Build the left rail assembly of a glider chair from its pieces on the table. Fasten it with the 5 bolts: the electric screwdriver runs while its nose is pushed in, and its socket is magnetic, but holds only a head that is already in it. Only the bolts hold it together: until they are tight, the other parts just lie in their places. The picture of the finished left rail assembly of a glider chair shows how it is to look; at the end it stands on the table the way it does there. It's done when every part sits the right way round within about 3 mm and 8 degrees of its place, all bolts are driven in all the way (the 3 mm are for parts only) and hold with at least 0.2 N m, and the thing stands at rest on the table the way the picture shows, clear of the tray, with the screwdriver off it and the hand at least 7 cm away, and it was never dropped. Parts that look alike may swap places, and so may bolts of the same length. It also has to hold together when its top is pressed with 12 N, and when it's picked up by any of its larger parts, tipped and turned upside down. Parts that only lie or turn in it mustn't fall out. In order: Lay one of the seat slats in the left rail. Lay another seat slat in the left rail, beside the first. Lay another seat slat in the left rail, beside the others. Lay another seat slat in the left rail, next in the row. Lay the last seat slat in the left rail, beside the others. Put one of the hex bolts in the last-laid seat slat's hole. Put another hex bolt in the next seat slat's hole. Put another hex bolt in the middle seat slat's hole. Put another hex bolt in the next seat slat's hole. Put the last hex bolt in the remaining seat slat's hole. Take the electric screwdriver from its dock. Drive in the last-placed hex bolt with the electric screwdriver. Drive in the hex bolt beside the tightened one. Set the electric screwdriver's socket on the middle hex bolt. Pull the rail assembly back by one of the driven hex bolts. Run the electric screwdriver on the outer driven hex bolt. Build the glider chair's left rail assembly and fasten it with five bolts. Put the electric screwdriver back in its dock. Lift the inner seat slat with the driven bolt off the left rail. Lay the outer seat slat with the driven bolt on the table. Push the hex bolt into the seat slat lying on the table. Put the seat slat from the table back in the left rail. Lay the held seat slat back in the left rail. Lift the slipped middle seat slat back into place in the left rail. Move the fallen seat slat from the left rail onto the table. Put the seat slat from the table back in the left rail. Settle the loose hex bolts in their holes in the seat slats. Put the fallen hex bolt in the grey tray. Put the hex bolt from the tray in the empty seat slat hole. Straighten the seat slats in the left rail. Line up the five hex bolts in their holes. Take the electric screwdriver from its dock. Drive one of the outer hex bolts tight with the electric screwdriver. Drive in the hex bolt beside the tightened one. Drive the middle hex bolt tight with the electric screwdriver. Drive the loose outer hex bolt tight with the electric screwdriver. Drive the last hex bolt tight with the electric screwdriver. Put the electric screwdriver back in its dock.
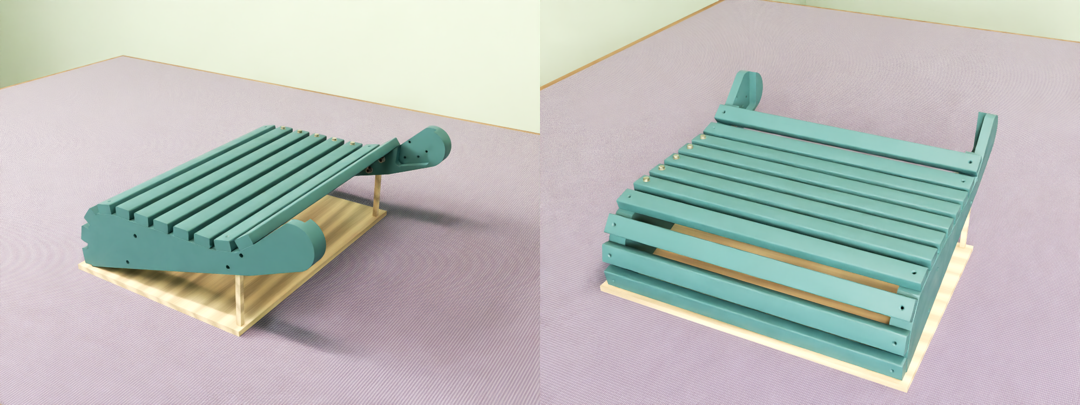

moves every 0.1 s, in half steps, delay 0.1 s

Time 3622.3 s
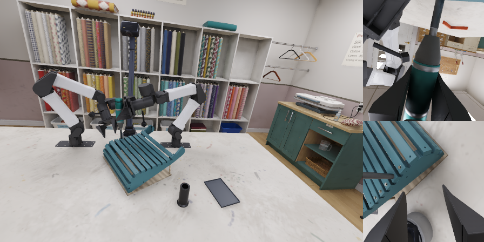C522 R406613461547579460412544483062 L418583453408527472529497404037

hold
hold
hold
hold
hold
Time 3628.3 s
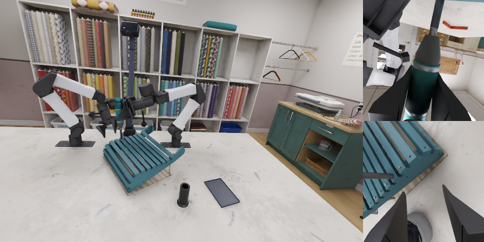C522 R406613461547579460412544483062 L418582453408527471529497404037

L540608520520500460500
L533588516516500467500
L526566512512500474500
L519538508507500483500
L511506505500500494500
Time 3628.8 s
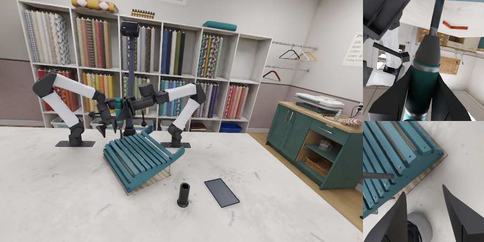C522 R406613461547579460412544483062 L418582453408526471529497404037

L503474503494502505500
L496442501489502516500
L492404500481502528500
L488366499474502540500
L488354499472502544500
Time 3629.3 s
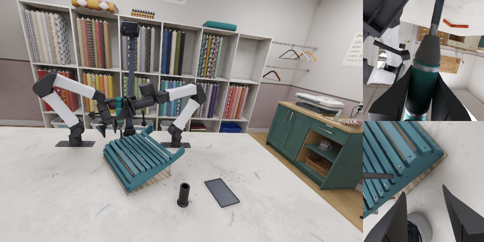C522 R406613461547579460412544483062 L418580453407525471529496404037

L488356499
L488378497479502537500
L489404495483502530500
L489412495485502529500
L489414495
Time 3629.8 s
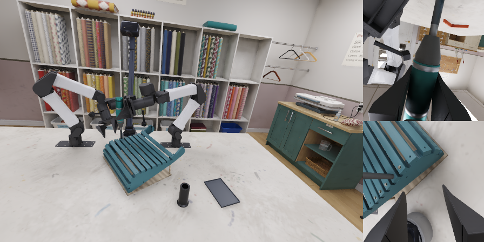C522 R406613461547579460412544483062 L418580453407524471529496404037

hold
hold
hold
hold
hold
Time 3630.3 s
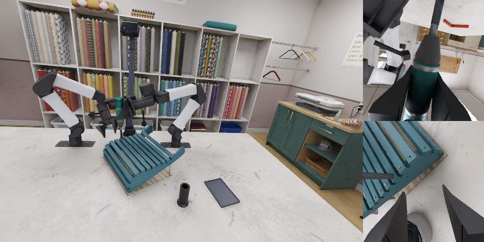C522 R406613461547579460412544483062 L418580453407524471529496404037

hold
hold
hold
hold
hold
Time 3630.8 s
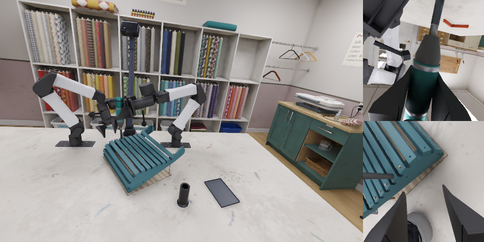C522 R406613461547579460412544483062 L418580453407524471529496404037

hold
hold
hold
hold
hold
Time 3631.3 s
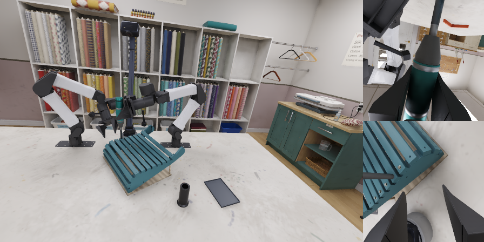C522 R406613461547579460412544483062 L418580453407524471529496404037

hold
hold
hold
hold
hold
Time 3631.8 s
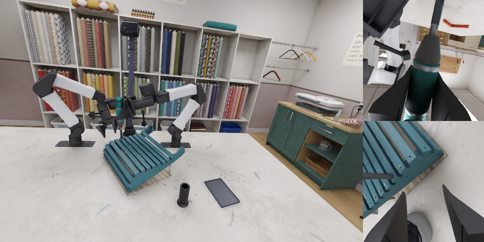C522 R406613461547579460412544483062 L418580453407524471529496404037

hold
hold
hold
hold
hold
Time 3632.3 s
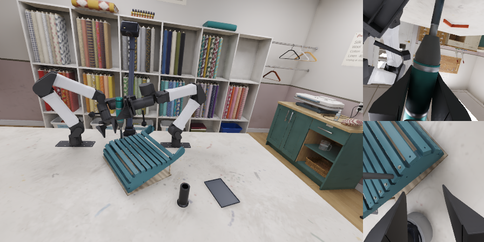C522 R406613461547579460412544483062 L418580453407524471529496404037

hold
hold
hold
hold
hold
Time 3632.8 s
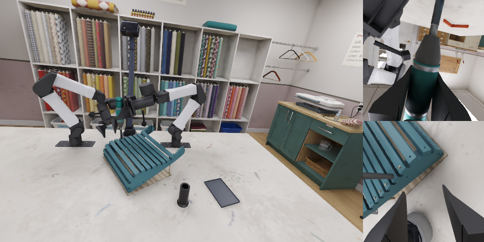C522 R406613461547579460412544483062 L418580453407524471529496404037

hold
hold
hold
hold
hold
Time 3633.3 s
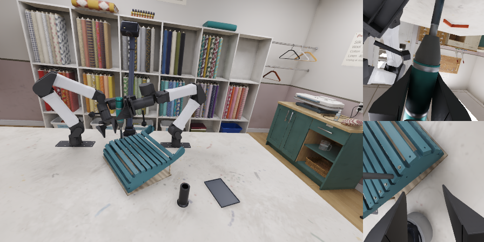C522 R406613461547579460412544483062 L418580453407524471529496404037

hold
hold
hold
hold
hold
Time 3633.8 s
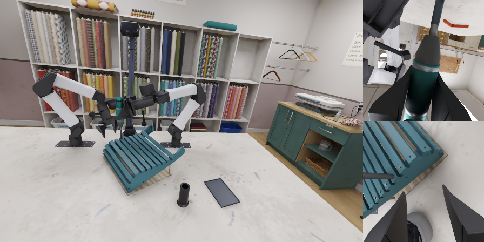C522 R406613461547579460412544483062 L418580453407524471529496404037

hold
hold
L487404496
L487390494482502532500
L486374492481502536500
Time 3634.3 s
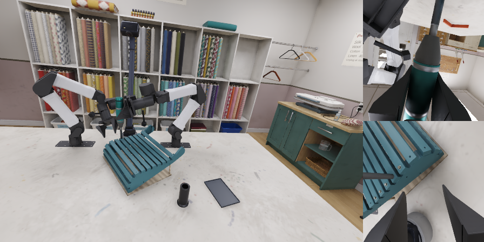C522 R406613461547579460412544483062 L418580453407524471529496404037

L486360492478502539500
L486346492477502543500
L485336494474502545500
L485334494
L485338494477502541500
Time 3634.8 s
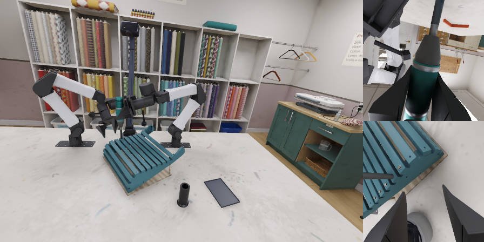C522 R406613461547579460412544483062 L418579452407524471529496404037

L487360494482502534500
L491382495486502527500
L495394496487502521500
L497400497489502517500
L497396495
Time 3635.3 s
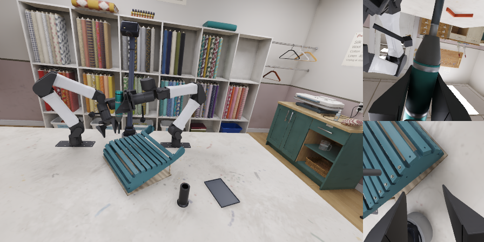C522 R406613461547579460412544483062 L417571452406519470529495404037

L495388494
L493382494487502521500
L493380494
hold
hold
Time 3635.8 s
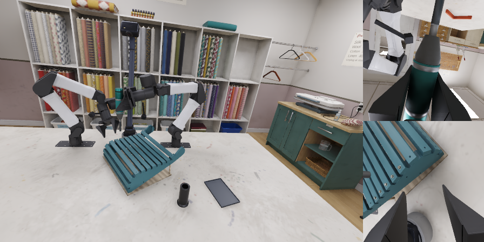C522 R406613461547579460412544483062 L418568452407522471529496404037

hold
L491414495
hold
hold
hold
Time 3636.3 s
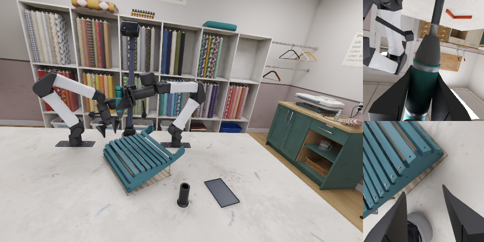C522 R406613461547579460412544483062 L418566452407523471529496404037

hold
hold
hold
hold
hold
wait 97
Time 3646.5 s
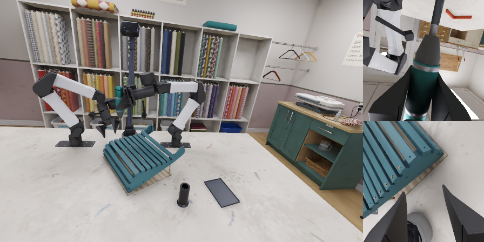C522 R406613461547579460412544483062 L418566452407523471529496404037

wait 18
L490400485481500530500
L491388468478496533500
L498380437475490534500
L509378400473480534500
L520378368470472533500
L534378348468468532500
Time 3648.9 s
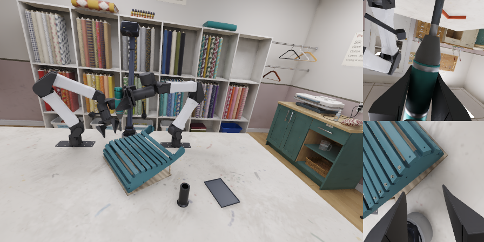C522 R406613461547579460412544483062 L420566446409524466534497406037

L545380340466466532500
L553384341464466529500
L563384343463466527500
L570382348462468524500
L577382352460468522500
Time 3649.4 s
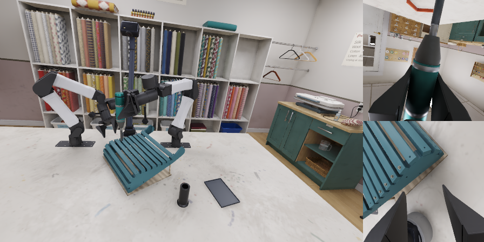C522 R406613461547579460412544483062 L431567420420524446555496417037

L586384356457470519500
L595386361457470519500
L607388365456470514500
L616390369457470512500
L622388375455470510500
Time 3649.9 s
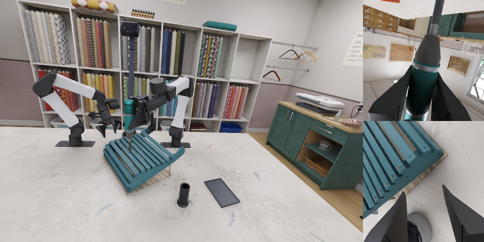C522 R406613461547579460412544483062 L448568399434524429572495431037

L626386383454472507500
L632388393455472505500
L638390401453474503500
L641392410454474501500
L648394416454474499500
